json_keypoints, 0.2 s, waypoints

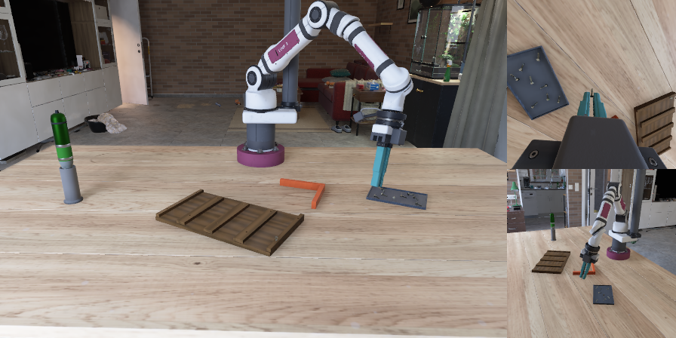R 391 295 76, 22 -15 -96, 65 -72 26, 6. Camera 1231 17 410, -94 -3 -34, -3 100 0
{"arm": {"points": [364.5, 313.5, 191.6, 382.3, 304.4, 72.5, 399.2, 285.7, 79.3]}}

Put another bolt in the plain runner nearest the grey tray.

{"arm": {"points": [384.5, 279.5, 194.1, 406.7, 246.6, 80.2, 424.7, 235.1, 89.4]}}
